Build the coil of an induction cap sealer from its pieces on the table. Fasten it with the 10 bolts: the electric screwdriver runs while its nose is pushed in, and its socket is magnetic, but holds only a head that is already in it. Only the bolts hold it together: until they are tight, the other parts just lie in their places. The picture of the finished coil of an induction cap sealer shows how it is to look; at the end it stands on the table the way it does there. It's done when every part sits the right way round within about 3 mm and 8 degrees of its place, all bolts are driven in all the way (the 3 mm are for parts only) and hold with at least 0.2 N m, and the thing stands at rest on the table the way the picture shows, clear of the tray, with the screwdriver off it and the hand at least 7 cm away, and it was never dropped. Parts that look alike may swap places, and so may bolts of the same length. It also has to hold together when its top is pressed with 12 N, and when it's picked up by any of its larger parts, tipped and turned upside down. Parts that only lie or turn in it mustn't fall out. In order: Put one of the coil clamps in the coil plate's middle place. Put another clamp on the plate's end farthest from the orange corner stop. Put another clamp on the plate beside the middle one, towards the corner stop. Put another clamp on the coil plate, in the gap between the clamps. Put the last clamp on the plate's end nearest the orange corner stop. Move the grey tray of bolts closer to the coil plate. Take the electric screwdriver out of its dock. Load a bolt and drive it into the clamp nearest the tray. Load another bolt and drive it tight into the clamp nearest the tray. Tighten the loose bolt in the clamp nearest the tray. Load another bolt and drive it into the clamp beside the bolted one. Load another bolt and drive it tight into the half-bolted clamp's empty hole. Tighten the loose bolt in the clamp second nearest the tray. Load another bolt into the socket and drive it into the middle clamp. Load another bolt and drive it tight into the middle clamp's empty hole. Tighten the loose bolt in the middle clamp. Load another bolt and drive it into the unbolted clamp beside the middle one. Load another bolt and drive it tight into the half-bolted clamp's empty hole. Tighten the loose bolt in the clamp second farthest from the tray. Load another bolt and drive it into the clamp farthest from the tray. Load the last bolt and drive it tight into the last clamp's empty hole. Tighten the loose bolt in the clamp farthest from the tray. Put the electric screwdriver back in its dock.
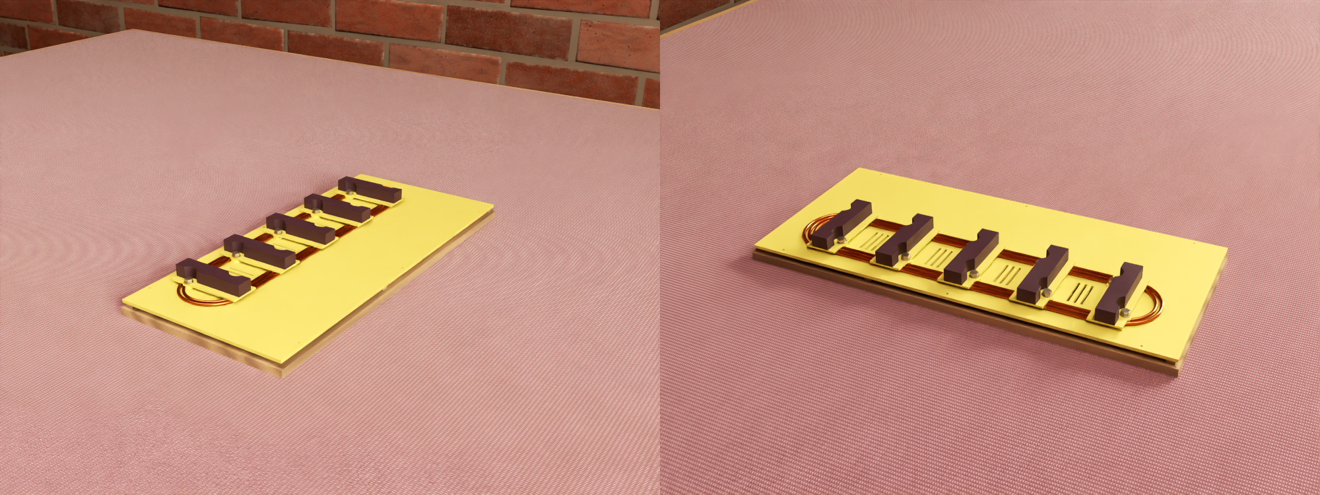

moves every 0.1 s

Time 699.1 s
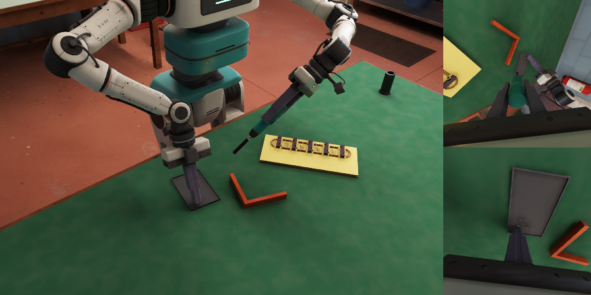C540 R490713445519592466587500549000e416608460 L539669483433570476460438432035e605628572

R499491500514500508500
R500494500514500508500
R500496501510500506500
hold
L500499500
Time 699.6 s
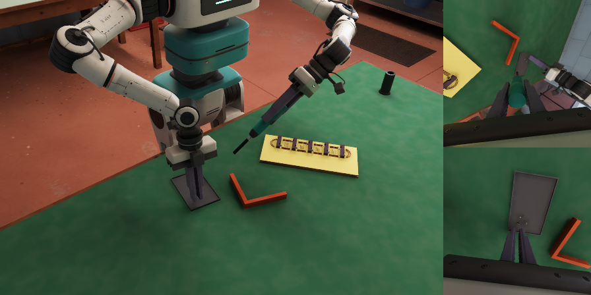C540 R490709445508598485587500550008e421604458 L539669483433570476460438432035e605628572

hold
hold
hold
R500500500
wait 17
R499499501500501500500
R498498503501502500500
R497496504501506500508
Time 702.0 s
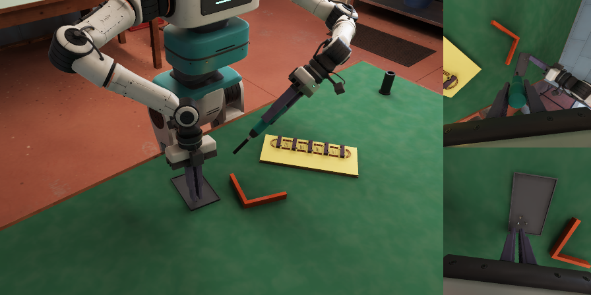C540 R489709445508599485588500548008e420604458 L539669483433570476460438432035e605628572

R497495505501513500500
R496495505501520500500
R496497505501526501500
R496498504502531501500e508499497
R497499503503534500500
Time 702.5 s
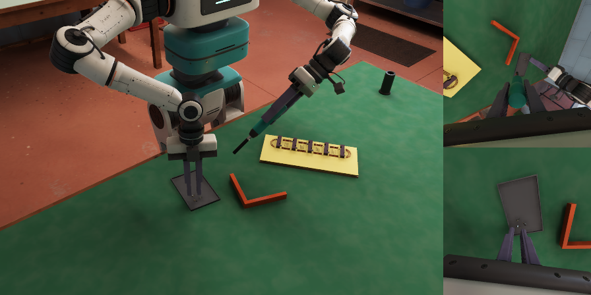C540 R488707448501599485600500509016e422604458 L539669483433570476460438432035e605627572

R497499503502535500500 L500499500
R497499504502535500500
R498499504502535499500
R498499503502535499500
R498499503502535499500e501500499
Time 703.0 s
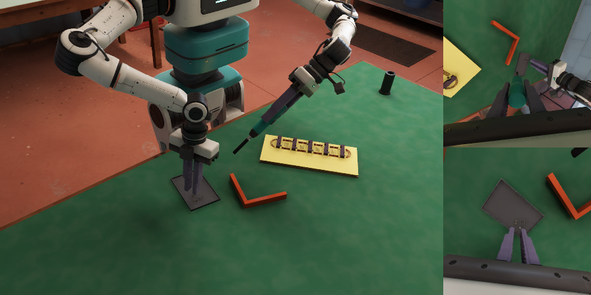C540 R487706449494599490587500451016e424605457 L539669483433570476460438432035e605627572

R499499503502535498500
R499499503501534498500
R499499503501535498500
R499500504501535498500
R499499503501535498500e495499502
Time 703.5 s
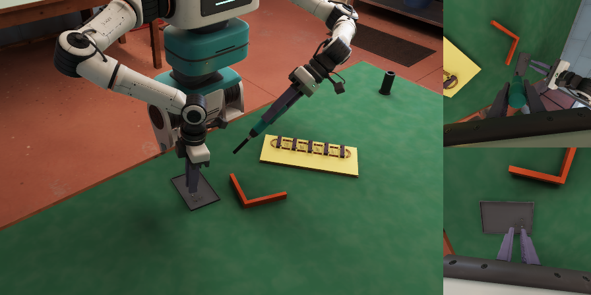C540 R486706451493600498532500405016e422606457 L539669483433570476460438432035e605628571

R499499503500535497500
R499499503500535497500
R499500503500534498500
R499502503500532498500
R498505504499528498500
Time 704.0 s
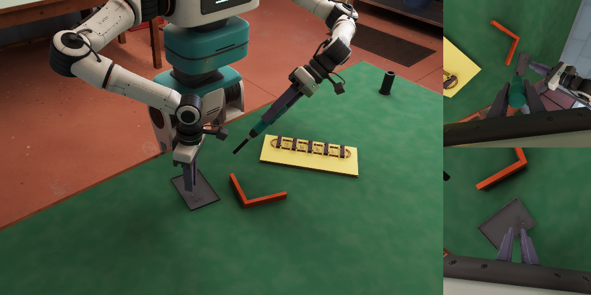C540 R486706452497600501468500405016e419607459 L539669483433570476460438432035e605627572

R496508505499522499500
R496509505499515499500
R497509505500508499500
R498507503500503500500e501499499
R499504501
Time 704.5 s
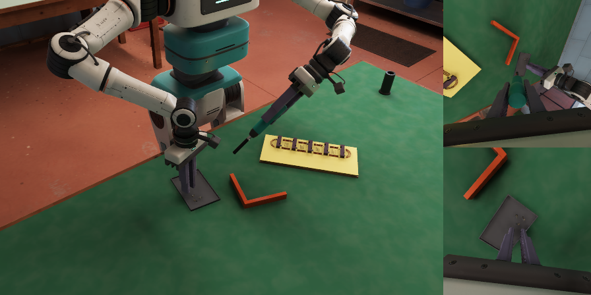C540 R484710454499600501445500416016e417608460 L539669483433570476460438432035e605627571

hold
hold
hold
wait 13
R501501500
R502502499
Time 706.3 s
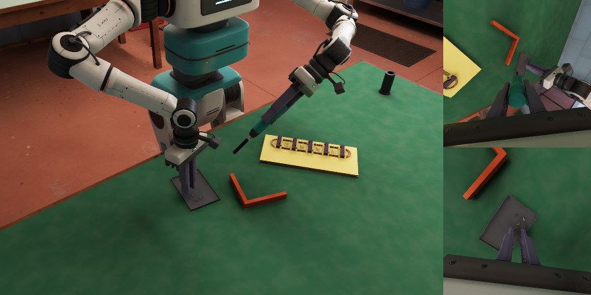C540 R484711454499600500446500416016e418608459 L539669483433570476460438432035e605628571

R503504498
R504505498
R505506498
R504507498
R502506499
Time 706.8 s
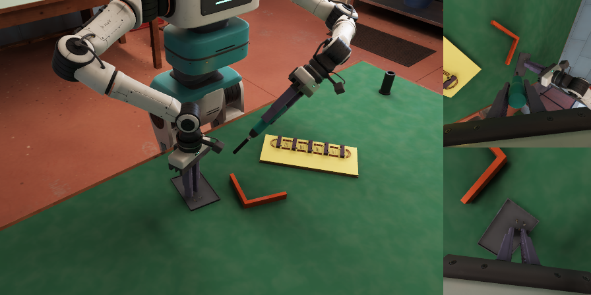C540 R486714453499600501446500416016e421609458 L539669483433570476460438432035e605628571

R500505499
R500504500
R500503500
hold
hold
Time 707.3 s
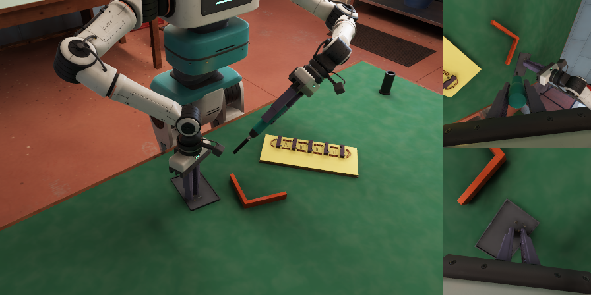C540 R486716453499600500445500416016e422610458 L539669483433570476460438432035e605628571

R500500501500500500497
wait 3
R500500500500500500497
hold
R500500500500500500497
hold
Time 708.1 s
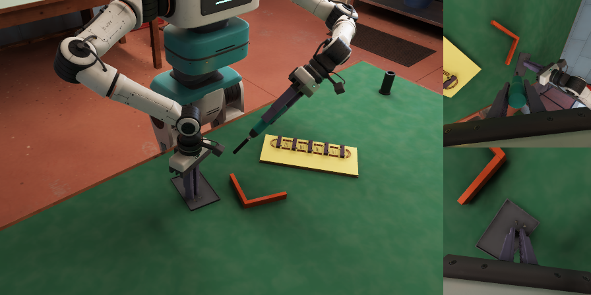C540 R486716453499600500446500416011e422610458 L539669483433570476460438432035e605628571

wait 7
R500498500
R500497500
R501497501
R500497502500499500500
R500497503
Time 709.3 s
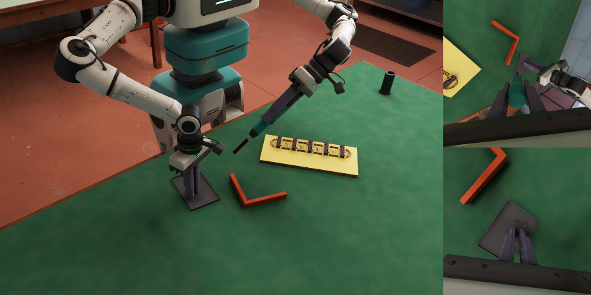C540 R486714454499600501446500416011e421610458 L539669483433570476460438432035e605628571

R499499503500499500500
R499501503500499500500
R499503502500499500500
R500503501
R500503500
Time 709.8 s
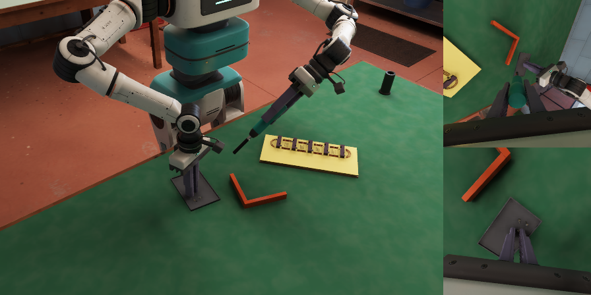C540 R486715455499600500447500415011e421610458 L539669483433570476460438432035e605628571

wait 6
R500500500500500500508
hold
hold
hold
hold
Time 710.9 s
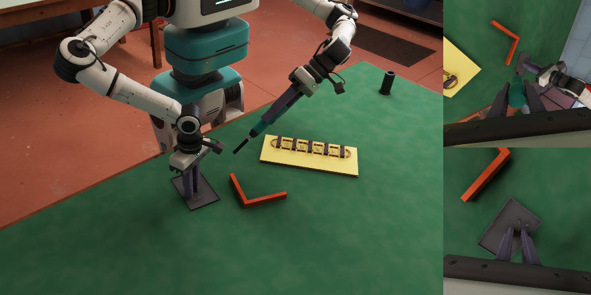C540 R486715455499600500447500415019e421610458 L539669483433570476460438432035e605628571

hold
R500499500
R500498500
R501496500500501500500
R501495501500505500500
R501494501500511500497
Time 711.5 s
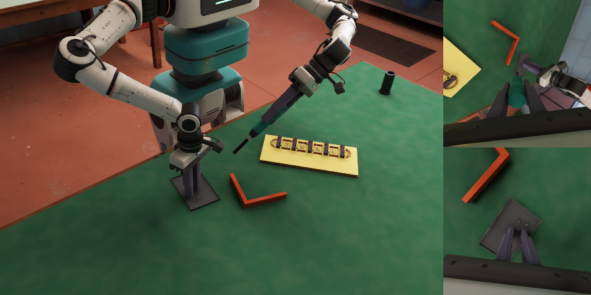C540 R486714455499600500445500417019e421610458 L539669483433570476460438432035e605628571

R501494500500517500500
R501495500500523500500
R501497501500529500497
R502498502500533500497e501499500
R502498502500534500497
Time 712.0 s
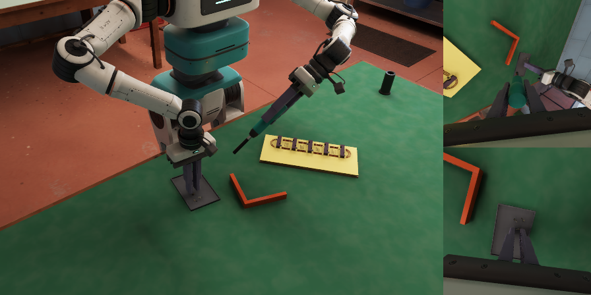C540 R487712455499600501413499451013e420610459 L539669483433570476460438432035e605627572

R502499502500534500497
R502499502500534500500
R503498502499534500500
R503499502500533500500
R503499502500532500500e502500499
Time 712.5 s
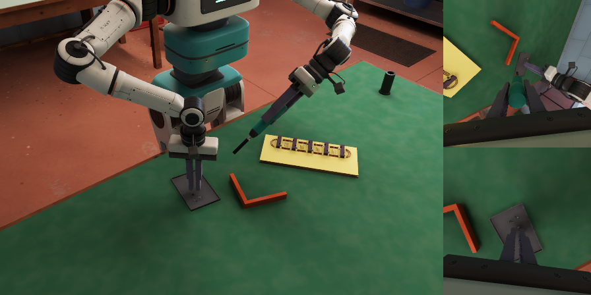C540 R488711456499600501401499513009e421611459 L539669483433570476460438432035e605627572

R502499501500529500500
R502498501500524500500
R501499502500518500500
R501499501500511500500
R500499500500505500500
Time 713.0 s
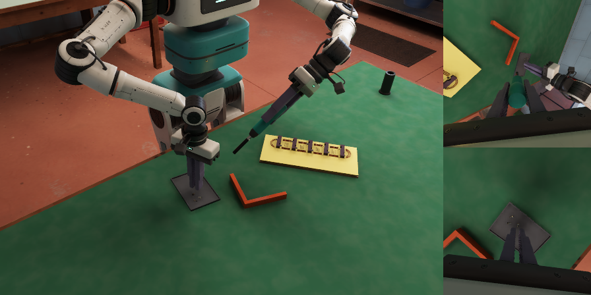C540 R489710457500600501414499551009e421612459 L539669483433570476460438432035e605627572

hold
hold
hold
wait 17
R500501500
R500503500
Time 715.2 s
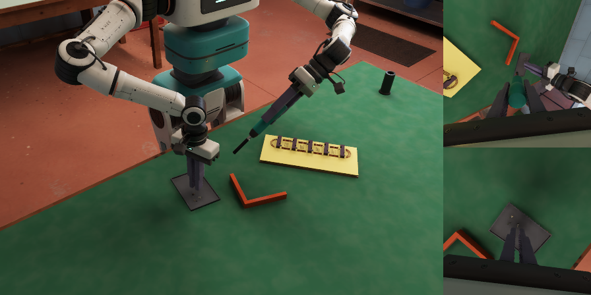C540 R488711457500600501415499552009e421612459 L539669483433570476460438432035e605627572

R499504499
R499506499
R499507499
R500508499
R501507499
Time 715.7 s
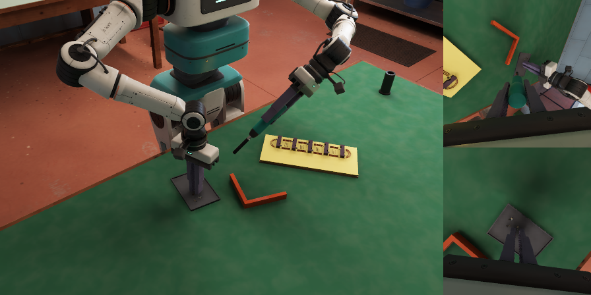C540 R488714456500600501415499552009e422613459 L539669483433570476460438432035e605627572

R500505499
R500504500
R500503500
hold
R499501500500500500497
hold
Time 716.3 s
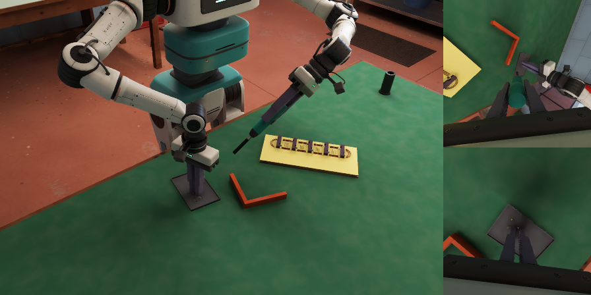C540 R488716456500600501415499552009e422614458 L539669483433570476460438432035e605627572

hold
R499501500500501500497
R500501500
hold
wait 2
R500501500500500500505
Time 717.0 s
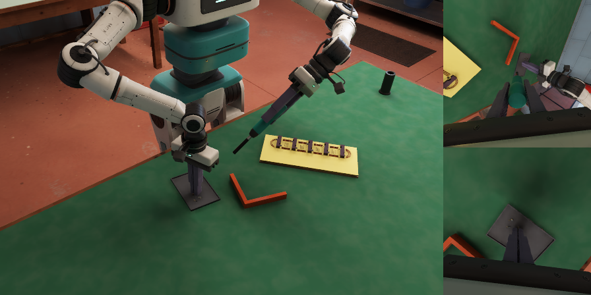C540 R488716456500600501415500553002e422614459 L539669483433570476460438432035e605627572

hold
hold
hold
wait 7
R500499500
R500496501
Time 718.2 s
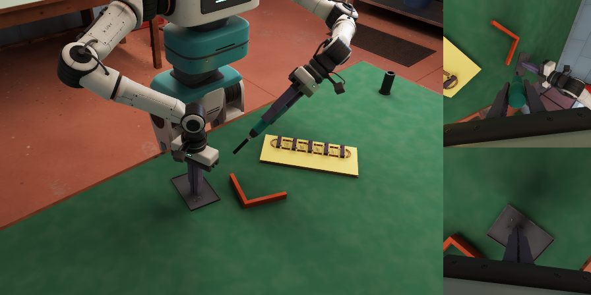C540 R488715456500600501415499553002e422614459 L539669483433570476460438432035e605627572

R500492501499497501500
R500489501498492501500
R501488502497483502500
R501488502495474502500e503492497
R502490503493466502500 L498499499
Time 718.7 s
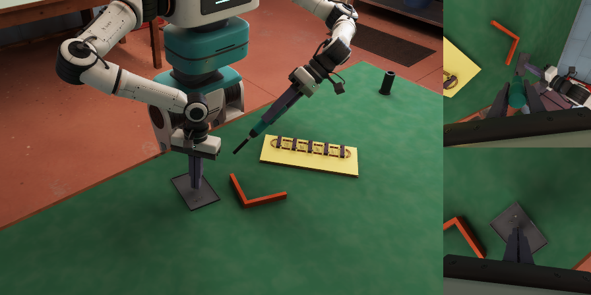C540 R489710457498600494403500524002e422611458 L539669483433570476460438432035e605627571

R503492503491459501500 L495499498
R504494504490455500500 L490498496
R506494505490454498500e489495504 L486499495
R507494505490454496500 L483498493
R507494506491454494500 L482499493
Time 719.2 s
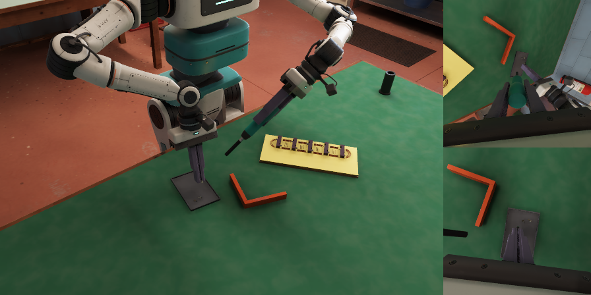C540 R492706459514597479419500442002e417609460 L532669480433570476460438432035e603628568

R507494508493454493500e471492515 L484500495
R507493509494454492500 L488500496
R507494509495457491500 L493500498
R506495509497463491500
R505494508498466492500 L500499500
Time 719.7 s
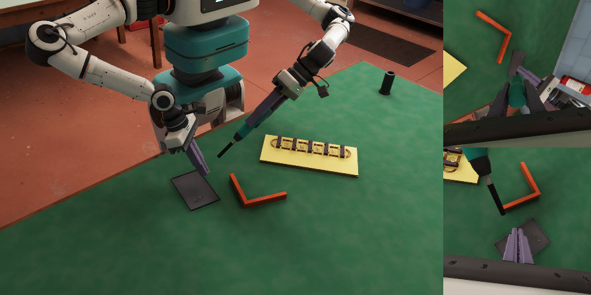C540 R496703465541591493484500401002e403605468 L527669478433570476460438432035e600627565

R504495508499468494500
R503496508500471494500
R502496507501474494500
R501496506501479495500
R501497504500485497500
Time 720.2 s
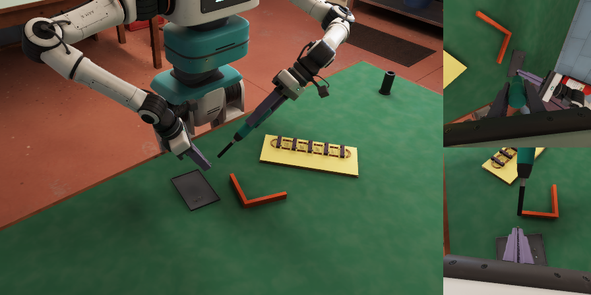C540 R497700468549586516530500405002e400604470 L527669478433570476460438432035e600627565

R501499503 L500499500
hold
hold
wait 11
L499499500
L498501499
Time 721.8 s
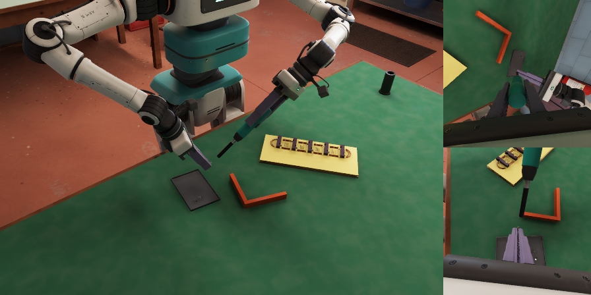C540 R497700469549586517534500406002e401604469 L527669478433570476460438432035e600627565

L495503499
L493505499
L492506499
L492506499
L494505499
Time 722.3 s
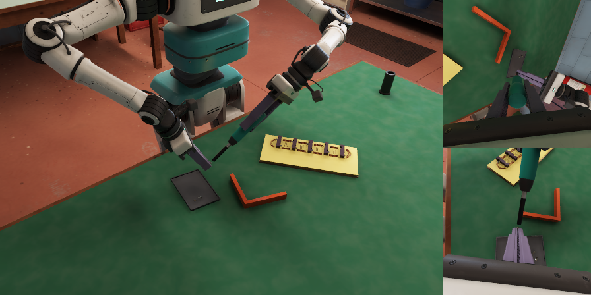C540 R497700469549586517534500406002e401604469 L523673478433570476460438432035e598629563

R500499500 L496504499
L498502499
L498501500
hold
L498501500
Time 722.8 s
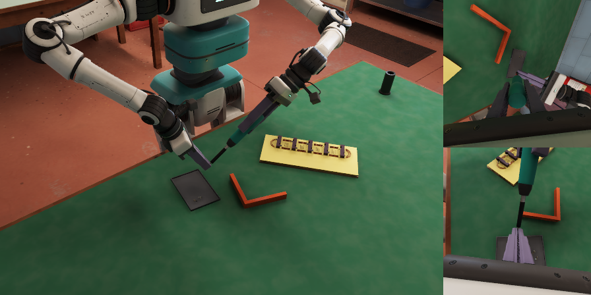C540 R497700469548586517534500406002e401604469 L522674477433570475460438432035e597629563

R500499500500499499500
hold
hold
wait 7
L498500501
L498499501
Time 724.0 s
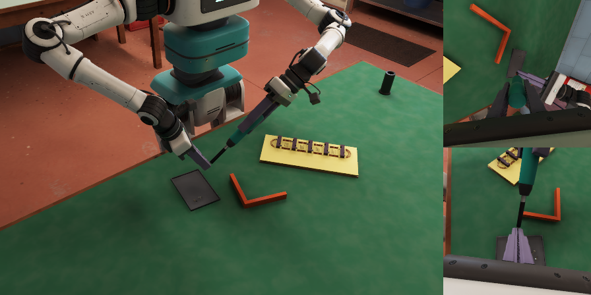C540 R496700469549586518534500406002e400604469 L522674477433570475460438432035e597630563

hold
L498499500
L499500499
hold
L500501499
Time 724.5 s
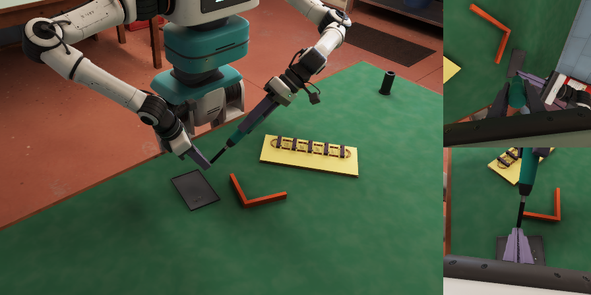C540 R497700469549586518534500406002e400604469 L522674477433570476460438432035e597629563

L500502501
L499501502
L498501502
L498501500
L497502499
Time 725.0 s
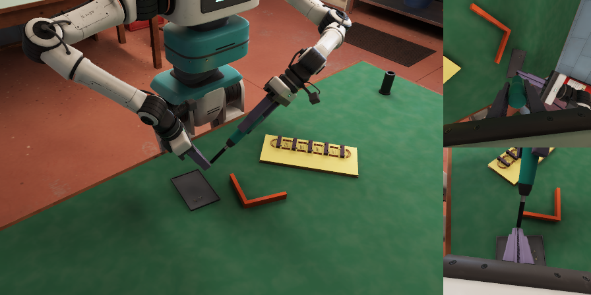C540 R496700469548586518534500406002e400604469 L522674477433570475461438432035e597630563

L496502499
L495503499
hold
R503498501 L496502499
L497502500500500500500
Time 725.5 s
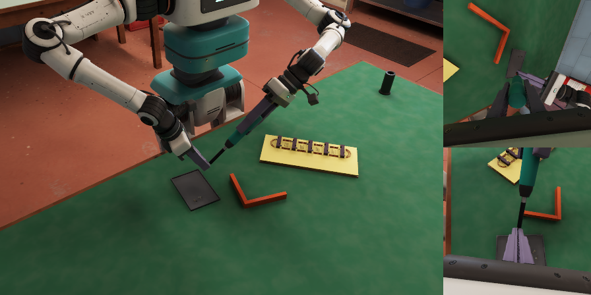C540 R496701469548586518534500406002e401604469 L521674477433570475461438432035e597630562

hold
R503497501501500498500 L498502500
R503497502502500494500
R504499502504500490500 L497501500
R504499502505500487500 L497501499
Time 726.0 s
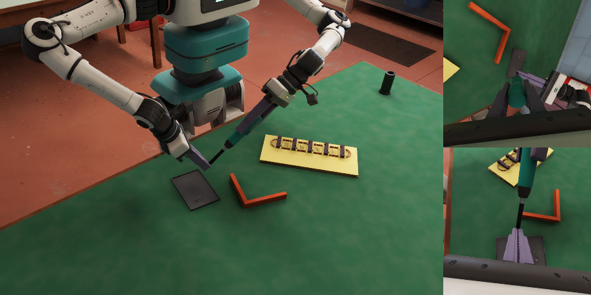C540 R497701469554582520534501406001e399604470 L521675477433570476460439432035e597630562

R504498501504500487500
R504498501503500489500
hold
R503497501 L497500500
L498498501
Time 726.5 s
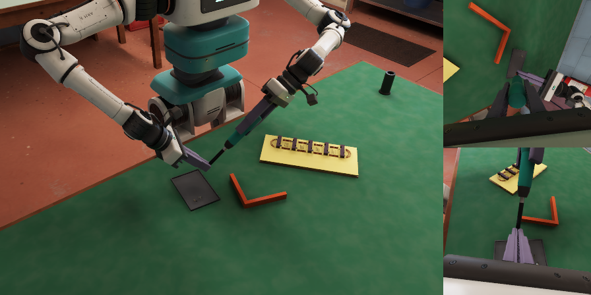C540 R497701469564573523534500406002e398605472 L521675477433571475460439432035e597630562

L499497501
L500497501
L500497501
hold
hold
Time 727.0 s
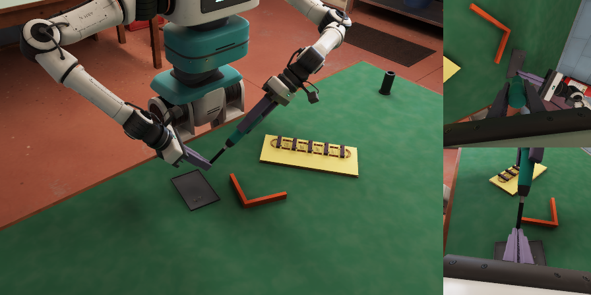C540 R497700469565573523534500406002e398605472 L521674477434571475460439432035e597629562

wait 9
R501500501500500499514
R501501501500500499508
L499499500
hold
hold
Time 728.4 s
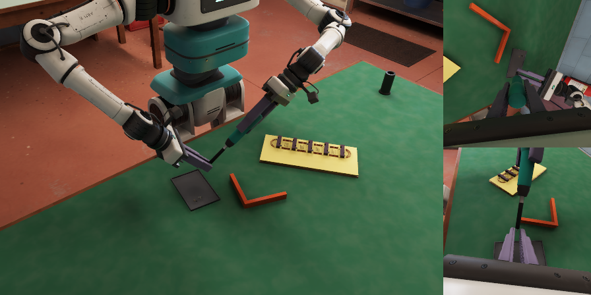C540 R498700469565572523534500406014e398606472 L521674477433570476460438432035e597629562

hold
R500500500500500500497
hold
R500499500500500500507
hold
hold
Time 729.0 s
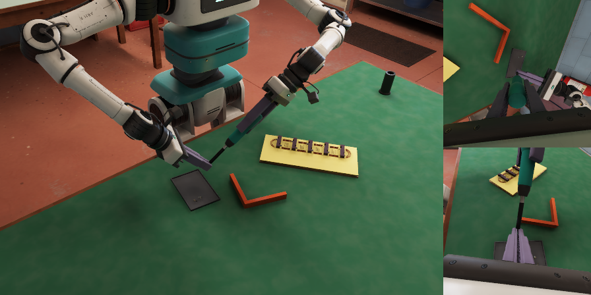C540 R498700469565572523534500406002e398606472 L521674477433570475460438432035e597629563

hold
hold
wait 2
L501498500
L503496501
L510493504500500499500
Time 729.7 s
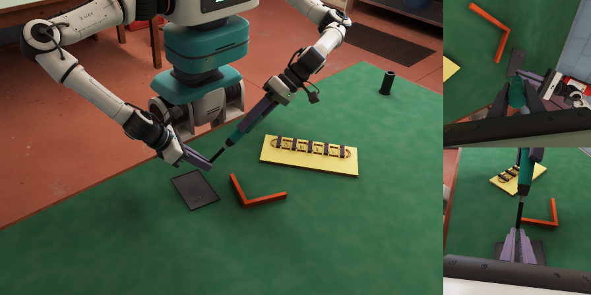C540 R498700469565572523534500406009e398606472 L522673477433570475460438432035e598629563

L517492506501500497500
L526492510502500494500
L534492515503500492500
R503500501 L542494518504500489500
R508500504500499500500 L547496519505500487500
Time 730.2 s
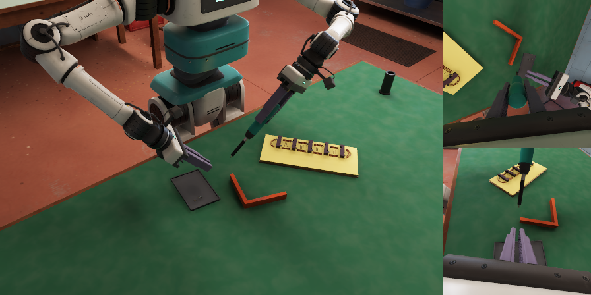C540 R498700469565572523534500406009e398606472 L537670484443579479453447429035e604622568

R516500507501498499500 L548498520505500486500
R523500509501498499500 L548498520505500485500
R531500512500498499500 L548498521506500485500
R538499514500497499500 L547498521506500485500
R541499515500496499500 L547498521505500485500
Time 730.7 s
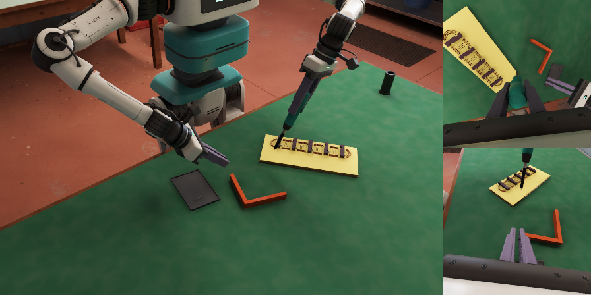C540 R512700475565571527538500408009e408609464 L563669495468594488441470425035e611611574

R541499516500496499500e538502480 L549497522505500485500
R540499517501497499500 L548496521506500486500
R541498517501497498500 L544496518505500487500
R540499517500496498500 L536501515504500488500
R540500517500496499500e545500489 L528506513503501491500
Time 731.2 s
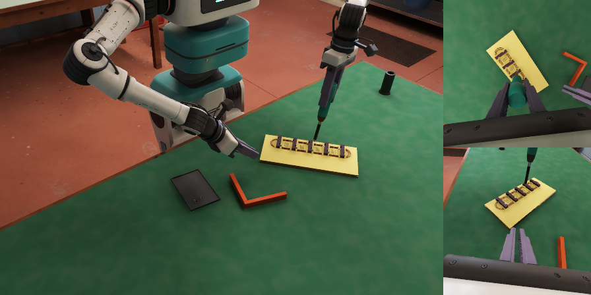C540 R535700484565569533545500411009e430611456 L587668506493600497436493423035e614604580

R540499516501497499500 L518509509502501494500
R540499516501497498500 L509510505501500497500
R539499516500497498500 L503508502
R539499516500497499500 L500506501
R541498516500496499500
